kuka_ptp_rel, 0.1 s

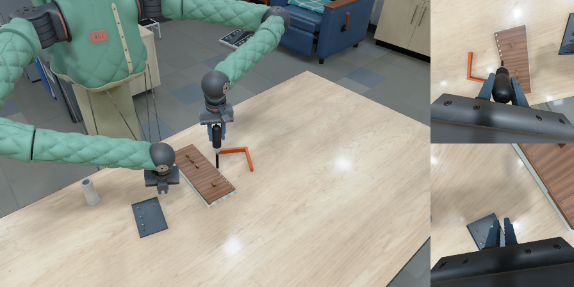R joints 88 38 -112 104 -83 72 -89, 686 -130 820, -25 4 -97, 47 88 -9, 10. L joints 83 40 -91 111 -97 87 41, 710 97 960, 0 0 -100, -51 -86 0, 32. Torso joints 704. Base. Camera 1422 -450 1693, -61 46 -65, 62 78 -2

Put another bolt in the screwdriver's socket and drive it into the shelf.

R: PTP_REL {A1 -0.15, A2 -0.53, A3 -0.07, A4 -0.90, A5 0.86, A6 2.43, A7 -6.47}
L: PTP_REL {A1 -0.16, A2 0.08, A3 -0.08, A4 0.06, A5 -0.19, A6 -0.13, A7 0.00}
L: GRIP(0.0)
